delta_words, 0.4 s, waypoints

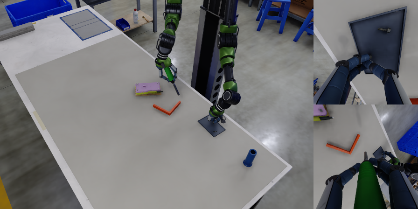R 82 988 1144, 41 90 -17, 91 -41 5, 16, tips 0 -17 146, 12 16 146, -12 17 146. L 351 1209 1013, 7 97 23, -95 14 -29, 0, tips 0 1 143, 12 0 145, -12 0 145. Base. Camera 1995, 0 73 69, 100 0 0

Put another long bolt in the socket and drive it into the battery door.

R up 1 close 15t500511497i500495499m500490497 L up 3 tipaway 0t500478484i500518489m500519489 B500500500
